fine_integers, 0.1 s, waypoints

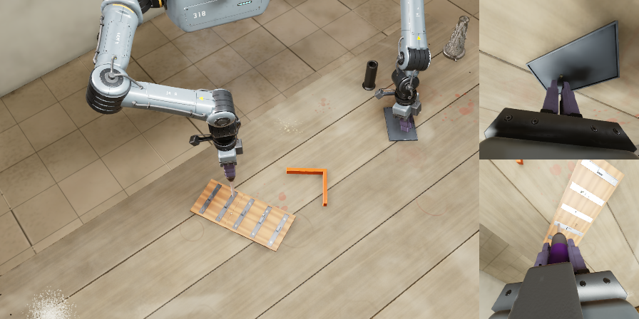R 400 -100 174, 0 1 -100, 98 -18 0, 34. L 337 532 32, 17 13 -98, -60 80 0, 10. Base. Camera 1356 -250 1563, -57 11 -81, 28 96 -7
39977,-10040,17396,-24075,-20150,-115,3368,33662,53219,3168,-9370,27879,984,1009,0,0,0

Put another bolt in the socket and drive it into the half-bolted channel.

39961,-10036,17396,-23979,-20261,-94,0,33552,53187,3210,-9238,27929,941,1008,-31,50,4
